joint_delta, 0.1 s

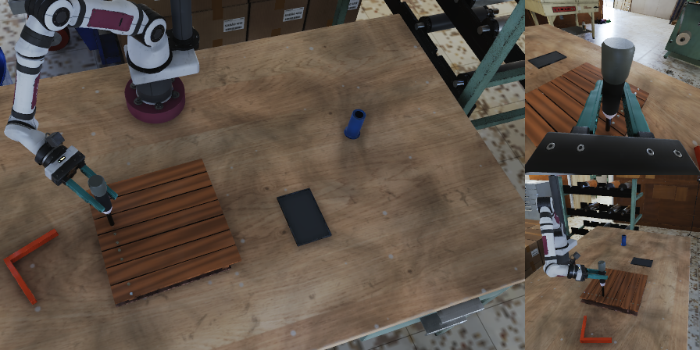R joints 57 44 109 52 90 1, 393 -186 174, 77 56 -31, 59 -81 0, 29. Camera 1003 -117 1210, -47 24 -85, 32 94 8

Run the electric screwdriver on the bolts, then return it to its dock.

R498501497497496502471
